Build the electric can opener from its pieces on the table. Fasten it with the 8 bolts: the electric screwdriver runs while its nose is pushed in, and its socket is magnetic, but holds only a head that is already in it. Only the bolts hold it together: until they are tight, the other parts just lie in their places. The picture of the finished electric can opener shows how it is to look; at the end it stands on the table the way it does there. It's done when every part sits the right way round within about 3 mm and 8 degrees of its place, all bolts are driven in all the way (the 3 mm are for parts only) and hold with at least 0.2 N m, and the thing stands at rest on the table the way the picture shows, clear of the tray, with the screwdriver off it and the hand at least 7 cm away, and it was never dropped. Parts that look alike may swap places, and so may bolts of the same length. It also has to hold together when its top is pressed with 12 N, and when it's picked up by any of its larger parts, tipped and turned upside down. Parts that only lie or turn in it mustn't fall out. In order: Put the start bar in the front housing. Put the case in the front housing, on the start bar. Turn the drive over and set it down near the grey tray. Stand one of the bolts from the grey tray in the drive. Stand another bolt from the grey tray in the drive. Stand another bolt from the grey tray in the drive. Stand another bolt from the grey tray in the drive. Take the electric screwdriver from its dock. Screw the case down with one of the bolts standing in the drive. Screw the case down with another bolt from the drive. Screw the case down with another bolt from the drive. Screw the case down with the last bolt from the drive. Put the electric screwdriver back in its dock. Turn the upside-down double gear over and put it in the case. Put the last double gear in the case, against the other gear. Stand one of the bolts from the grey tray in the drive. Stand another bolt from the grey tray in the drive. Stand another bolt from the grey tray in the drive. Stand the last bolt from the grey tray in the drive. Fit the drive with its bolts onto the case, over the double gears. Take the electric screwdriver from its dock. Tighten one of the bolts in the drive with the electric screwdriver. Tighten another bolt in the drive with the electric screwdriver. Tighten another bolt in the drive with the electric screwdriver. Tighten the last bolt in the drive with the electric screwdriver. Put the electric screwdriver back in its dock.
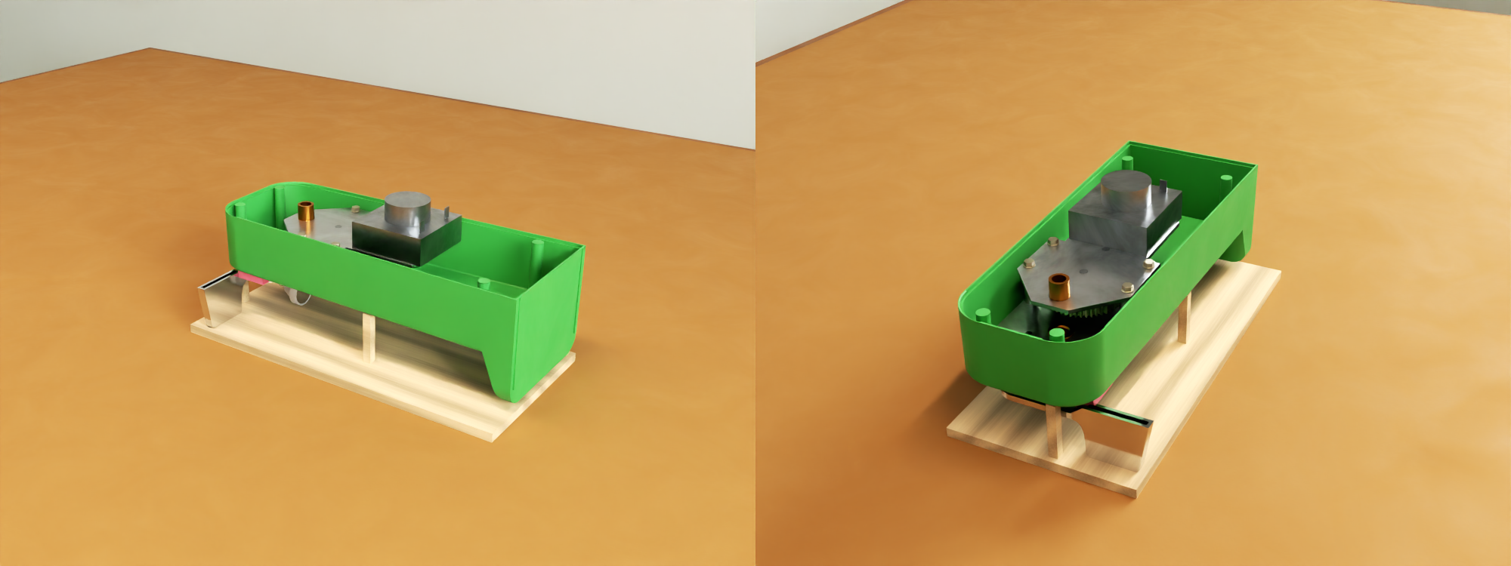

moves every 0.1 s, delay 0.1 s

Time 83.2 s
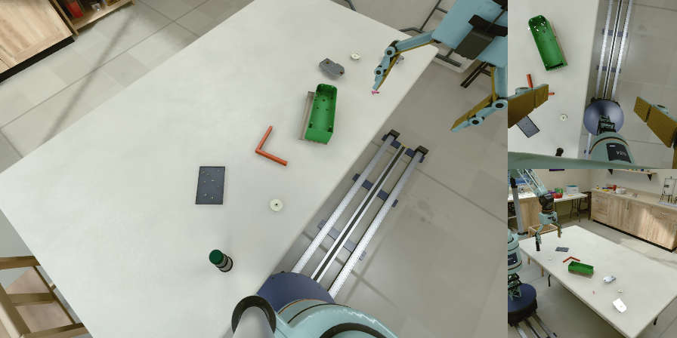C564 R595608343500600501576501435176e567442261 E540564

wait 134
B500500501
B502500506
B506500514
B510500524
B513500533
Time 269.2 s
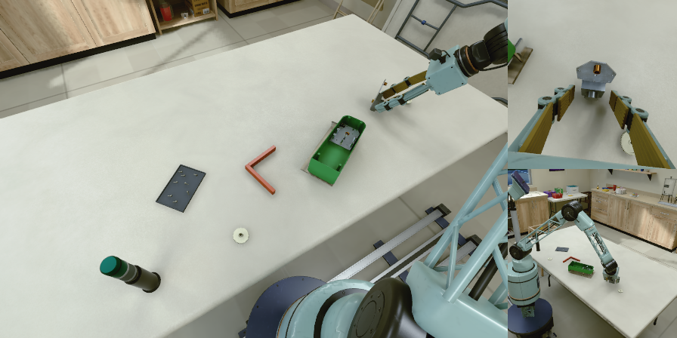C557 R628655431450582529551501586080e626494345 E502557

hold
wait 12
R499502500
R498503501
R497504501
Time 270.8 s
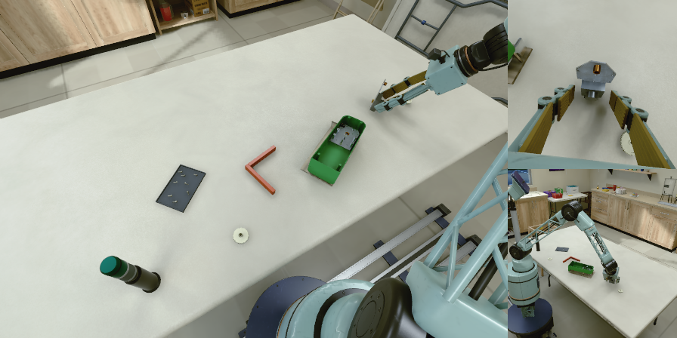C557 R627655431451582529552501586080e626494345 E502557

R497503501
hold
hold
R501499500500500500460
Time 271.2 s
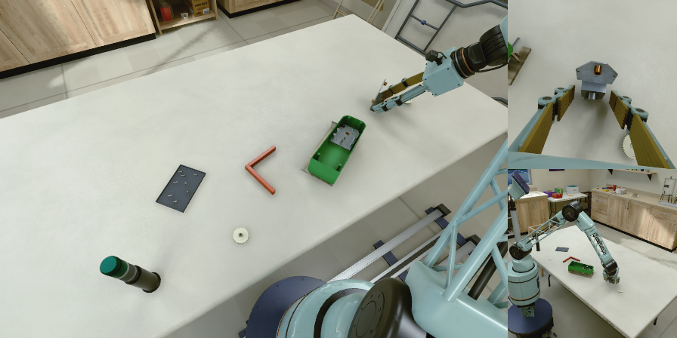C557 R626656431451582529552501586080e626495346 E502557

R500500500500500500460
R500500500500500500460
R500500500500500500460
R500500500500500500460
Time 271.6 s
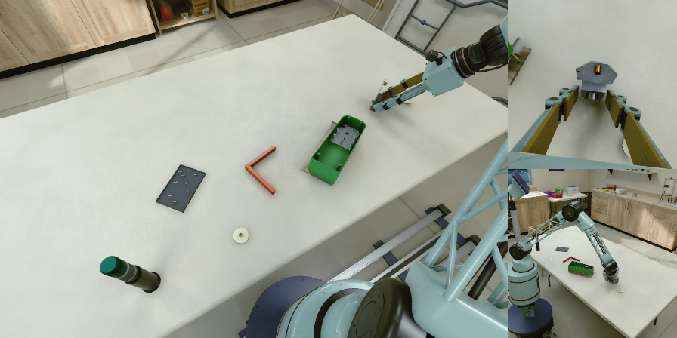C557 R626656431451582529552501586050e626495346 E502557

R500500500500500500490
R500500500500500500490
R500500500500500500490
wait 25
R500499500
R500496500
R500491500
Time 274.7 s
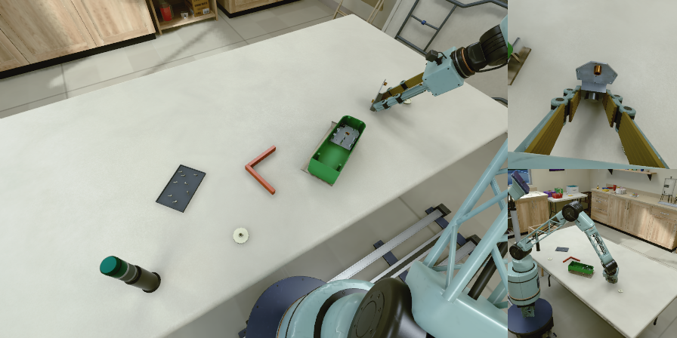C557 R626656431451582529552501586049e625494345 E502557

R500483500
R500476500
R500475499
R499479499500500501500
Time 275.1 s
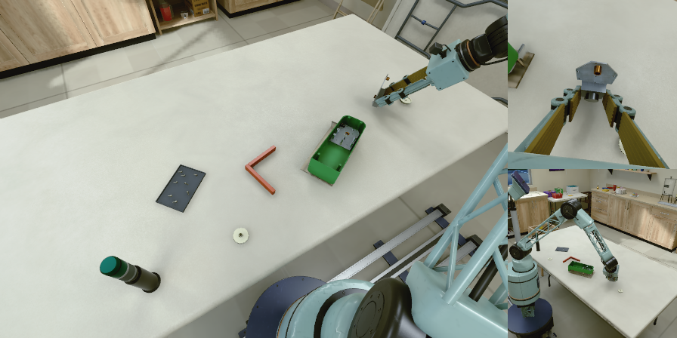C557 R626648431451582529552500586049e623490342 E502557

R498485499
R498490500
R499493500
hold
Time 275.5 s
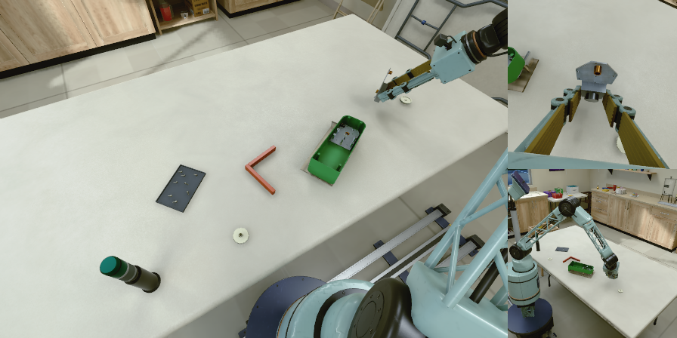C557 R626644431451582529552501586049e622487341 E502557

R501498500500500501500
hold
hold
hold
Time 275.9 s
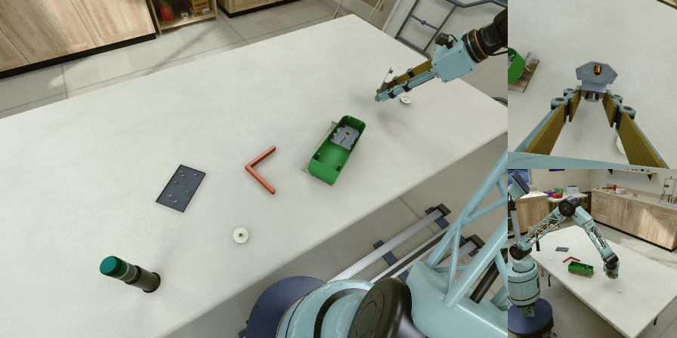C557 R626644431450582529552501586049e622487341 E502557

hold
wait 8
B500499503
B502495510
B506490520
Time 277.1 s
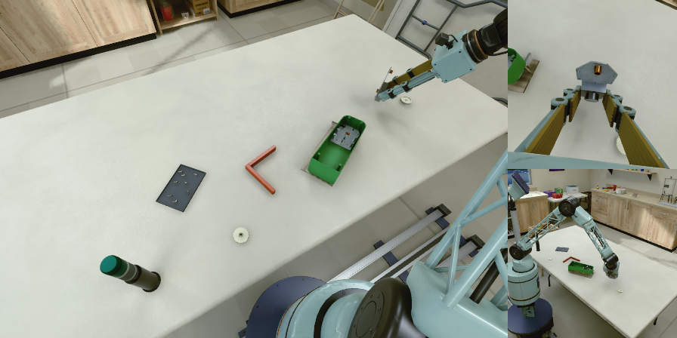C557 R626644431450582529552501586049e622487341 E502557

B509485530
B511481540
B513476549
B515471556
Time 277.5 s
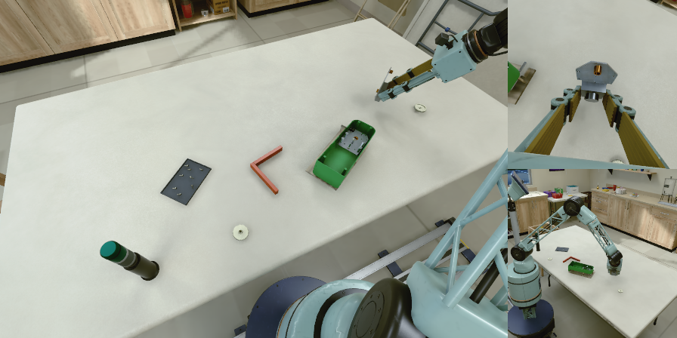C557 R626644431450582529552501586049e623487339 E502557

B516466564
B516461570
R500499499501500501500 B515457576
B513453579
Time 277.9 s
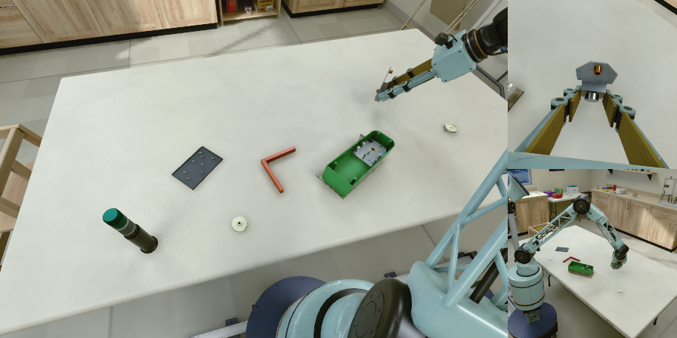C557 R626644431450582528551501586049e622487341 E502557

B512450583
B510448586
B506447586
B502447586
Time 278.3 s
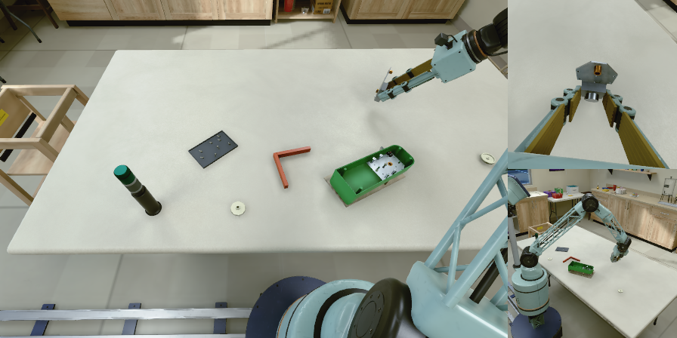C557 R625644431450582528551502586049e622488341 E502557

B500448584
B497450582
B493453578
B491457573
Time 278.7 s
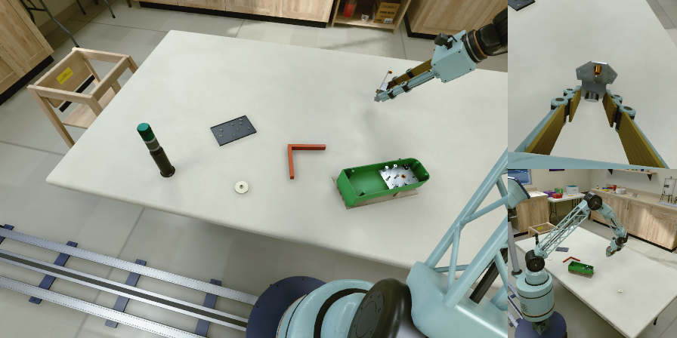C557 R625644431450582528551502586049e622488341 E502557

B491461568
R501498500 B490466561
B489472553
B490477544
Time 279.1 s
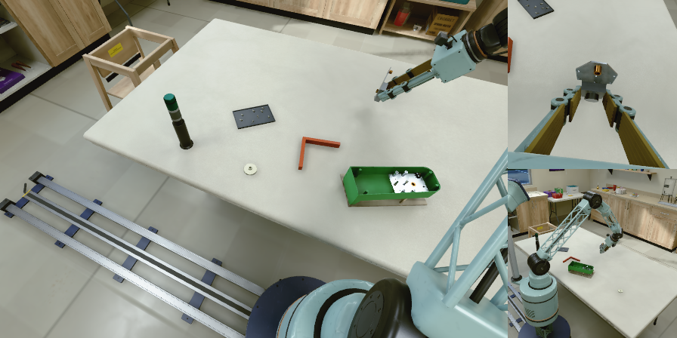C557 R626644431450582528551501586049e622488341 E502557

B493482535
B494487526
B496493516
hold
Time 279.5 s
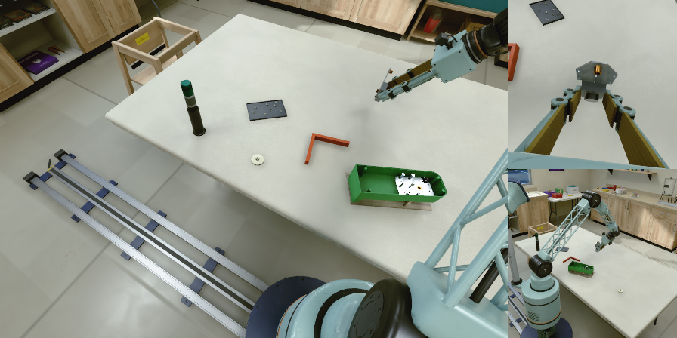C557 R626644431450582529551501586049e622488341 E502557

hold
hold
hold
hold
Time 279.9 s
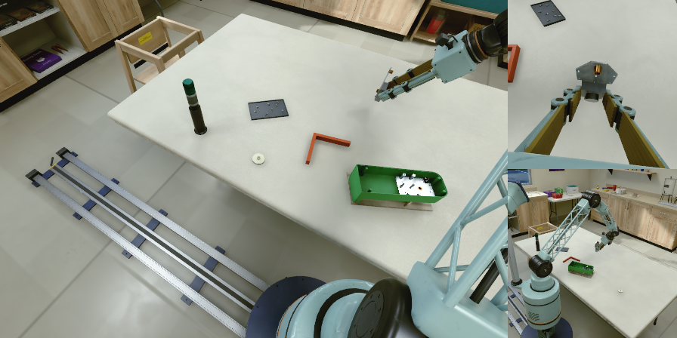C557 R626644431450582529552501586049e622488341 E502557

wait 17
R495499499499501500500
R489499497496503499500
R481500496491506498500
R477500495486509496500
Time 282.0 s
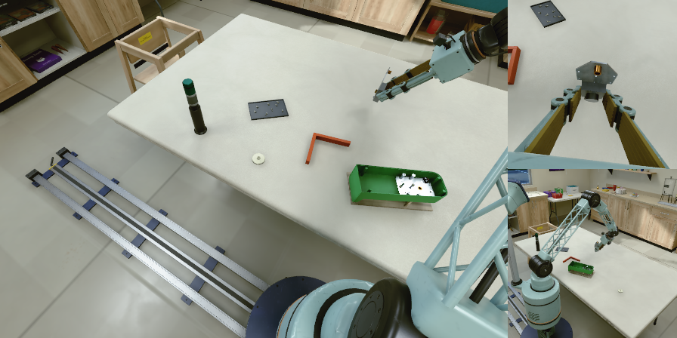C557 R623644430452583528554504584049e618486341 E502557

R473501495481512495500
R472500495479513495500
R473499495479513495500
R475498495479514495500
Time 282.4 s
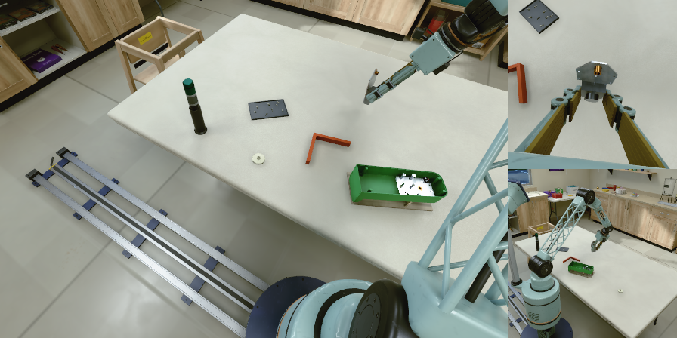C557 R613645428460590515567518572049e609483344 E502557

R476498495479515495500
R476498495477515495500
R475499495476516495500
R474500495475516494500
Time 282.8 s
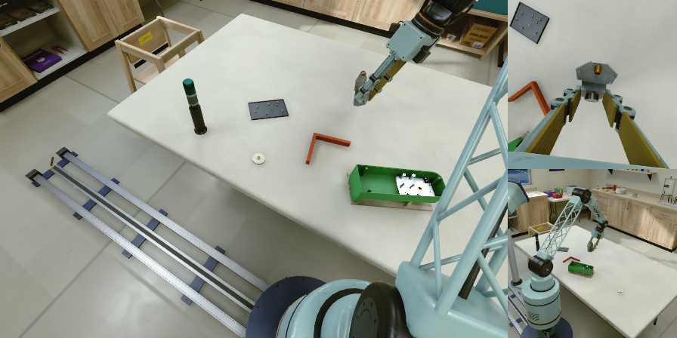C557 R602645426469594491583532545049e595487353 E502557

R473501495475517494500
R473501495475517495500
R474501495475517495500
R474502495474517495500
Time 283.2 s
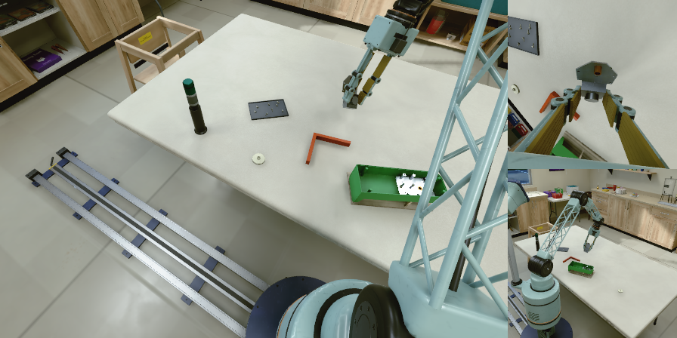C557 R591645424472589465593534511049e589498366 E502557

R474503495474517495500
R474504495474517495500
R473504495475518495500
R471506495475518495500
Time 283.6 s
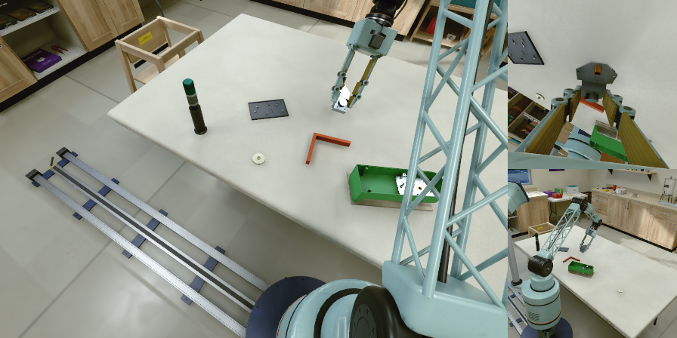C557 R580647421468575442595523477049e585516379 E502557

R472507494476517496500
R475509495478515496500
R480511496483512498500
R486515498490507499500
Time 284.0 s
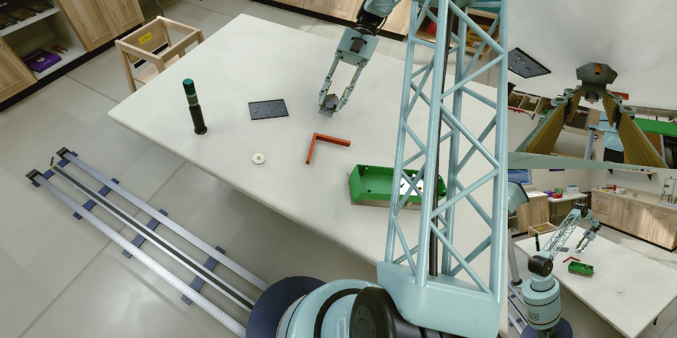C557 R569650419458557429587503451049e585532388 E502557

R493516498495504500500
R497514499
R500510499
R501504500
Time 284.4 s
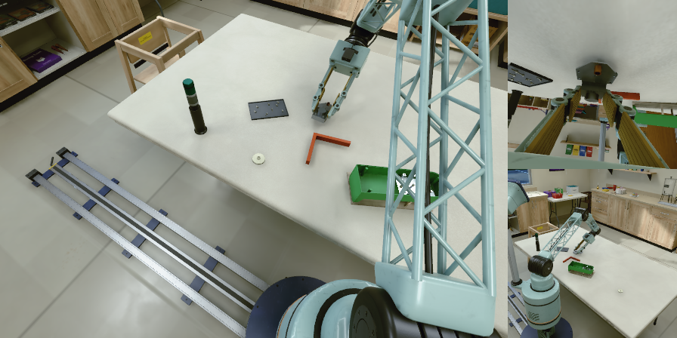C557 R567656418455552427585500447049e585539390 E502557

hold
hold
hold
hold
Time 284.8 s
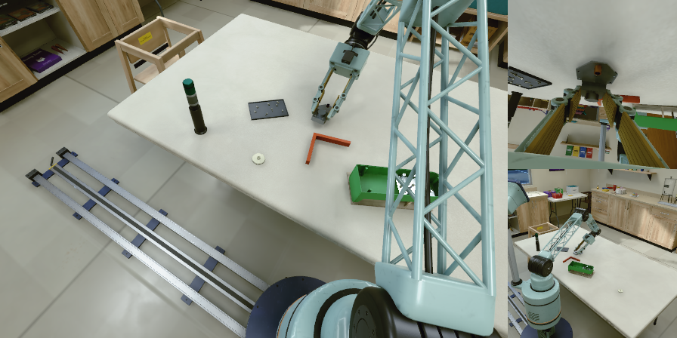C557 R567657418455553428585500447049e585538390 E502557

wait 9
R500500500
R500501500
hold
hold
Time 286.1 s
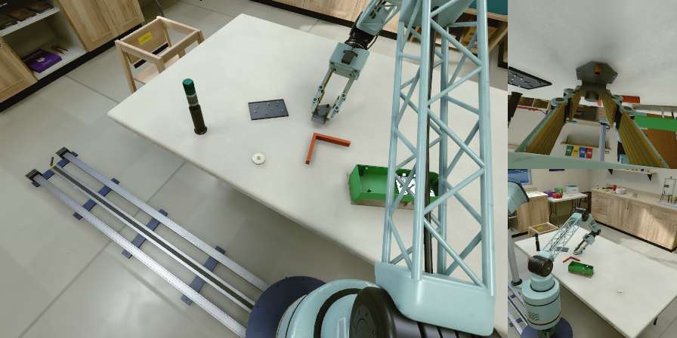C557 R567658418455553428585500447049e585539390 E502557

hold
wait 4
R500500500500500500531
hold
hold
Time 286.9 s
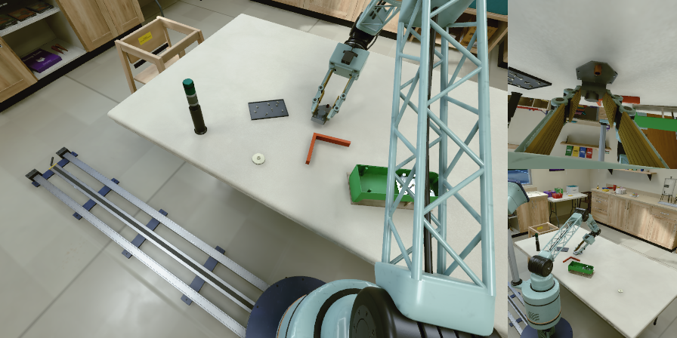C557 R567658418455553428585500447051e585539390 E502557

hold
hold
hold
hold
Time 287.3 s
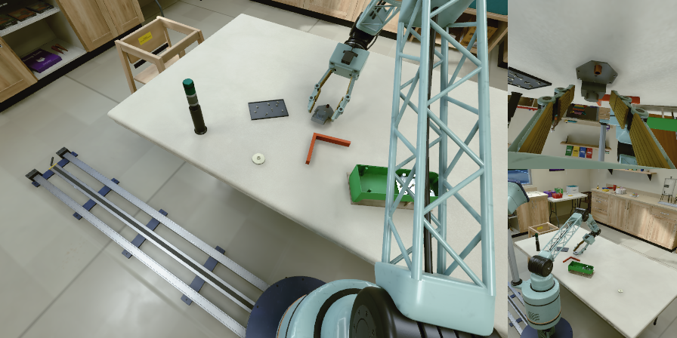C557 R567658418455553428585500447080e585539390 E502557

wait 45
R502498502
R504495506
R508490513
R510487519502499499500
R506486523505497498460
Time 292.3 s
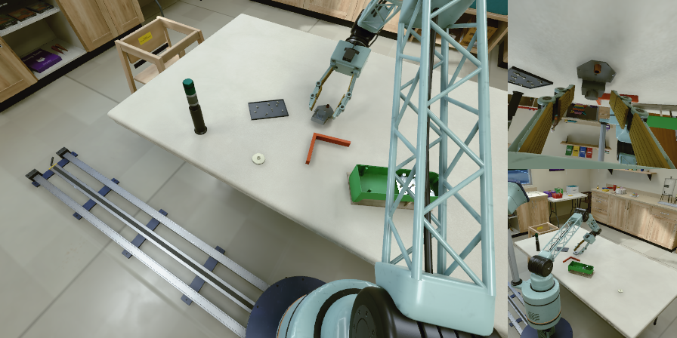C557 R569655422455553428585500447080e586540391 E502557

R497487525509495497460
R484490525515493496460
R471492523520490494500
R462495520525488492460
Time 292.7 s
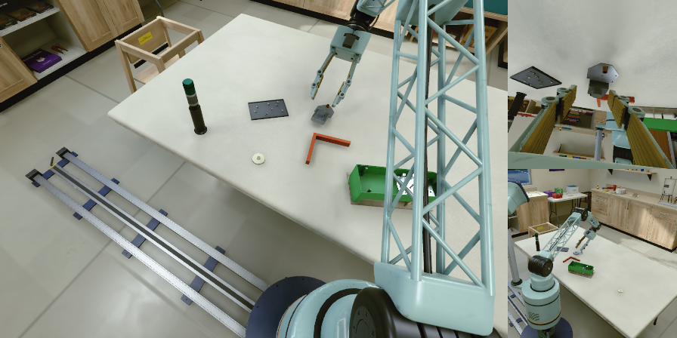C557 R566650432463565434589504454058e577531389 E502557

R457497517527488491461
R456498514528488492500
R454499514528488492500
R453500513528488492500
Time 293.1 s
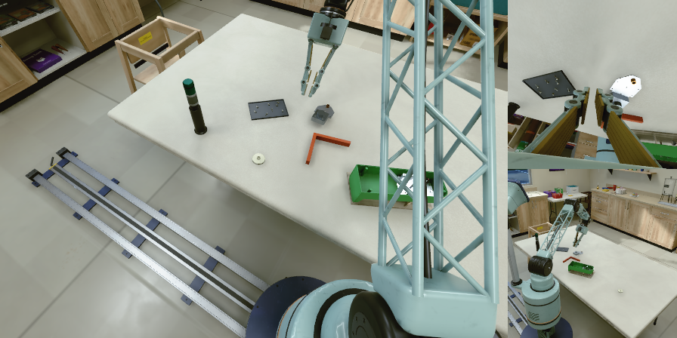C557 R549649439481587455596507472012e558508378 E502557

R453500513528488492500
R455500512525489493500
R457500512522491494500
R462501511518493495500
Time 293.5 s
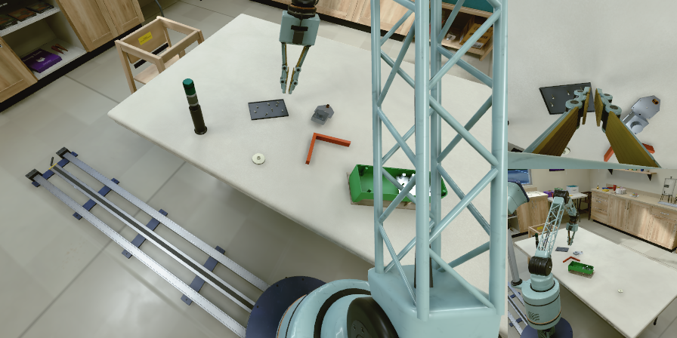C557 R530650444495599485599503490012e541492365 E502557

R468500508513495497500
R476500506508497499500
R484500505
R491500503
